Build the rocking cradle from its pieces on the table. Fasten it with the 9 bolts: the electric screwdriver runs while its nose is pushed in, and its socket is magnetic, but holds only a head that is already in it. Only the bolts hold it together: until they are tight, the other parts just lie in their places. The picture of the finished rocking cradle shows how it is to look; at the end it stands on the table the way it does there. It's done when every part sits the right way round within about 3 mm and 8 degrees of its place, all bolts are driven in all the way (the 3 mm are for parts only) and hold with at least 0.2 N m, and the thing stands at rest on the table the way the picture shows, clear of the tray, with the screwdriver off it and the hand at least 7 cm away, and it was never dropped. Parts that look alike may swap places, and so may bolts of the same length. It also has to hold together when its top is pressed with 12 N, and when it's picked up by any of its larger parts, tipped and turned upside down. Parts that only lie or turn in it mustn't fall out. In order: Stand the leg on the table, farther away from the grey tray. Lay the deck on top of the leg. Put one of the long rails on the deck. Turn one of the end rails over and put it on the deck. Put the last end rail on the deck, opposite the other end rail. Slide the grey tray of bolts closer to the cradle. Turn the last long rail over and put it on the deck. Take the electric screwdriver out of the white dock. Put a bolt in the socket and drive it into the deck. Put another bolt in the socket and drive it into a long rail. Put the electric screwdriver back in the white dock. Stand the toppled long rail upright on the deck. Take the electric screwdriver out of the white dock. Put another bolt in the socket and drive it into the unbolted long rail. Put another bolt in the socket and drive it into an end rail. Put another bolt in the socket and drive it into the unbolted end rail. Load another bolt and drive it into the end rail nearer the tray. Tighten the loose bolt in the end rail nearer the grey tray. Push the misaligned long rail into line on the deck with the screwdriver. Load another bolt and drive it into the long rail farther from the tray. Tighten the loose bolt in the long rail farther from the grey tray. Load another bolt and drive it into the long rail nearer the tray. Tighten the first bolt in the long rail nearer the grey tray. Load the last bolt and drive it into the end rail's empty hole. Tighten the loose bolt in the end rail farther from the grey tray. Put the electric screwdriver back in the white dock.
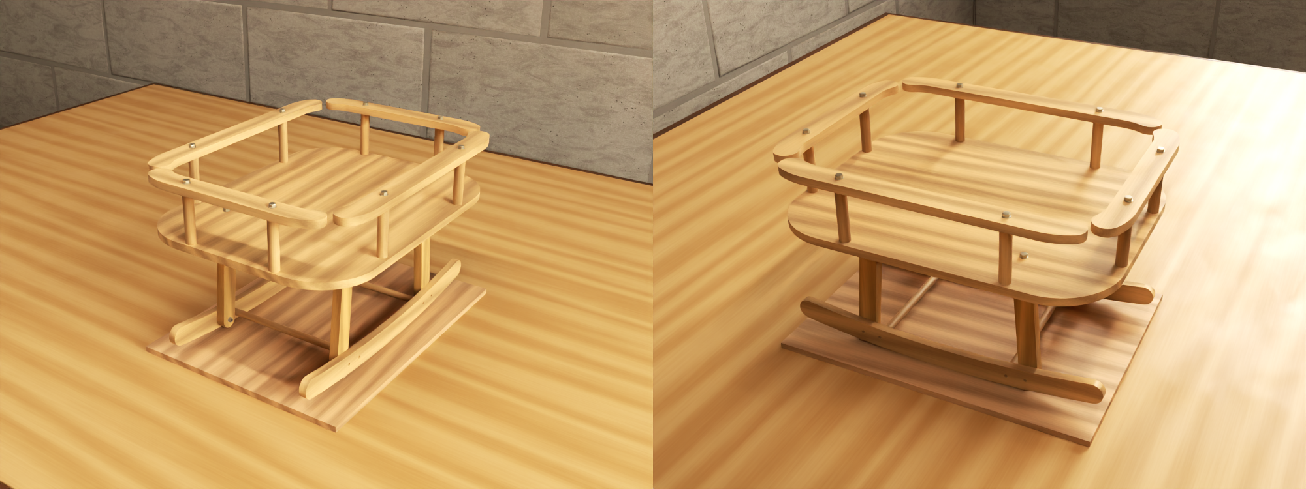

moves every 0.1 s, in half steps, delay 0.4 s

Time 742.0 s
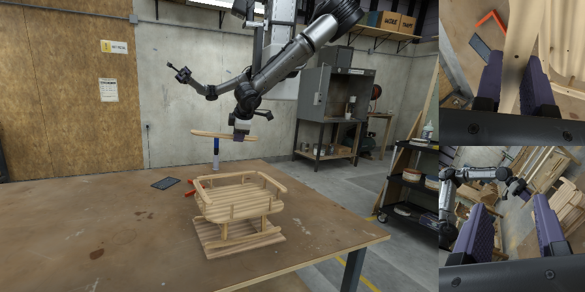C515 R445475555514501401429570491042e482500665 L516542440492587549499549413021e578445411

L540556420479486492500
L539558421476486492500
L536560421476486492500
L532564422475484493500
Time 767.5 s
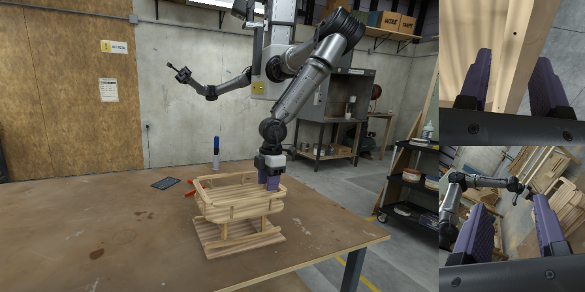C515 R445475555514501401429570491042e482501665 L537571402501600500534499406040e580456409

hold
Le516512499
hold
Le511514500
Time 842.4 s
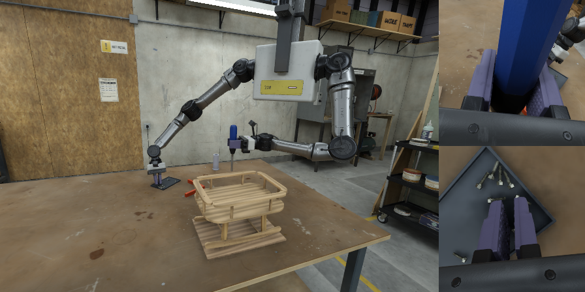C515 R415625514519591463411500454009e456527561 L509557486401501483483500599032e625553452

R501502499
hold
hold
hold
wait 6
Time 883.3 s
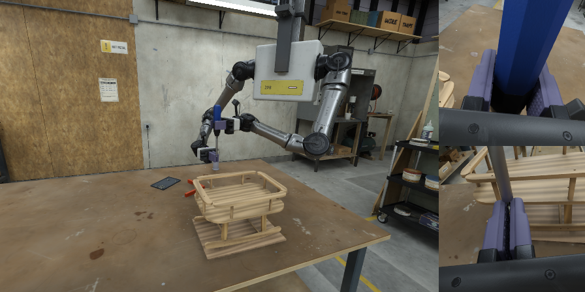C515 R495574479552501415415499448003e484542592 L490534477413502452452501587032e600551461

hold
hold
hold
hold
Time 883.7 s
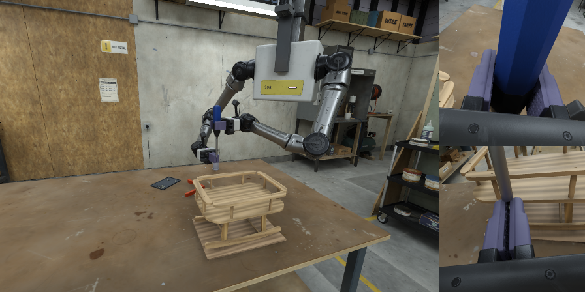C515 R495575479553501415415499447002e484542592 L490534477413501452452501588032e600551461

hold
hold
hold
hold
hold
hold
hold
hold
hold
hold
hold
hold
hold
hold
hold
hold
hold
hold
hold
hold
hold
hold
hold
hold
hold
hold
hold
hold
hold
hold
R500498500
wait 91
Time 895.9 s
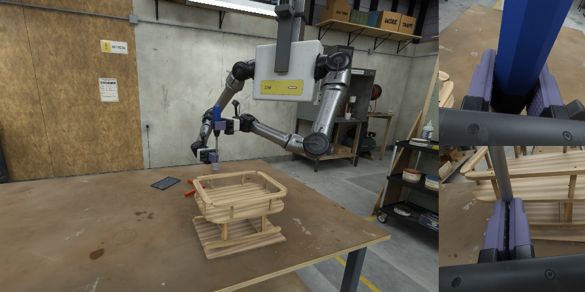C515 R495575479553501415415499447002e484542592 L490534477412501452452501588032e600551461

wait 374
R500500500
R501504499499500499520
R501504499
R501502499500500500500
hold
R499500501
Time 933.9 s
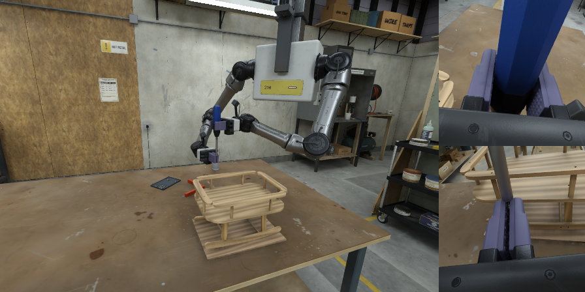C515 R495575479553501415415499447002e484542592 L490535477413501452452501588032e600552461

hold
R499502501
R493502510
R488504519e512500513
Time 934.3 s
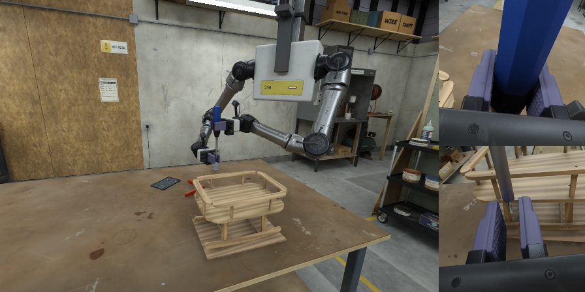C515 R495575479553500415415499447021e485543592 L490535477412501452452501588032e601552461

R485504525
R486502521e512502513 L500496497
R488500511 L499484487
R496500501501500501500 L497470470
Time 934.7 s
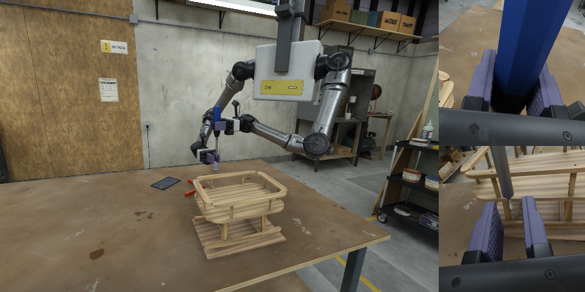C515 R494575480553500415415499447022e485542592 L490535477412501452452501588032e601552461

R496492493510494507500 L495464442
R498482483518490513500 L495468418
R503464459522486518500 L494478405
R515452440525484521500 L496490404
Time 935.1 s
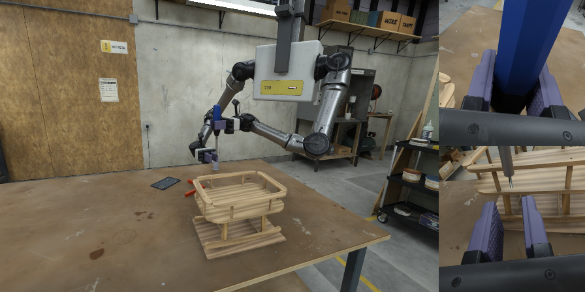C515 R492576484553501415415499447022e487543595 L490533475412501452452501588032e600551460

R517446430525484521500 L496500401
R514444430523486519500 L496508401
R511442435523486519500 L498520407
R505442444523484519500 L499532414
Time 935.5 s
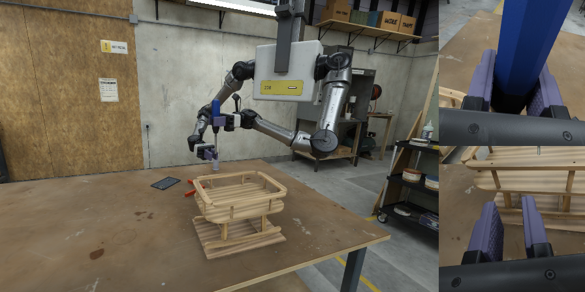C515 R493571478558517421420498440022e476537592 L489527458412501452452501588032e602547449

R495452462521486516500 L501546439e519494488
R488464481516490512500 L503554468
R492480497510496507500 L502558490500500500500
R497494500 L501554499
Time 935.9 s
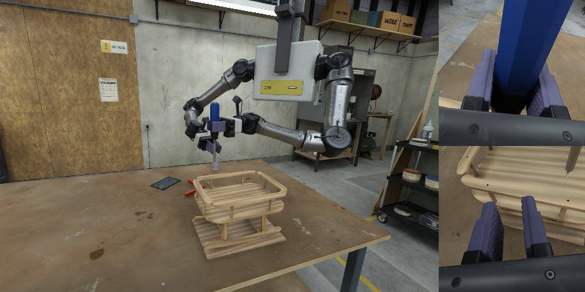C515 R496559463562539432427498432022e457524576 L488530437413501452452500587032e606542440

L500548500
L501546499
L501542501
L501536504
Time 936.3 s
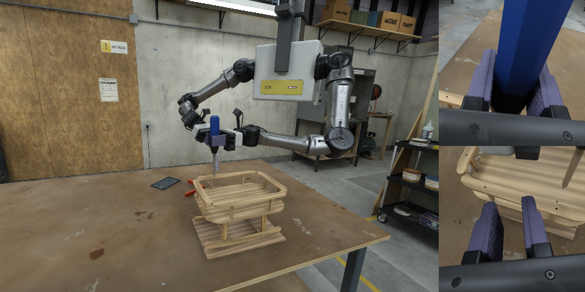C515 R494552460562551440431499428022e450517566 L488542430412501452452500588032e609543440

L500522503
hold
hold
hold
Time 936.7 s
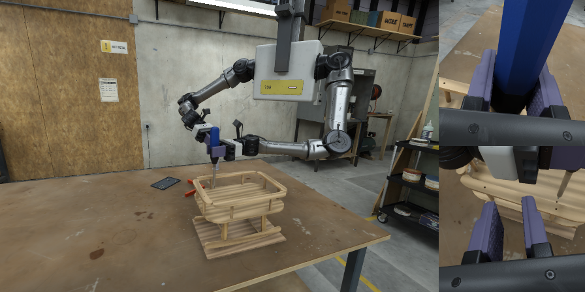C515 R494552459562551440431499428022e450517566 L489552430413501452452500587032e610546444

hold
hold
hold
hold
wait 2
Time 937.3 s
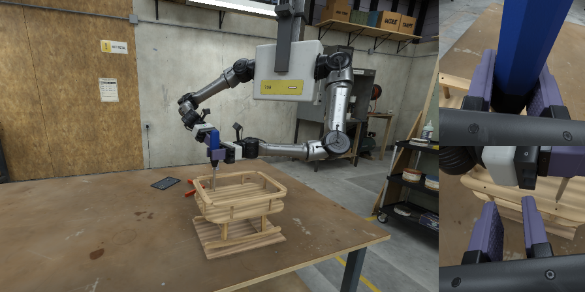C515 R494552459562550440431499428022e450517566 L489554431413501452452500587032e610547446

hold
hold
hold
hold
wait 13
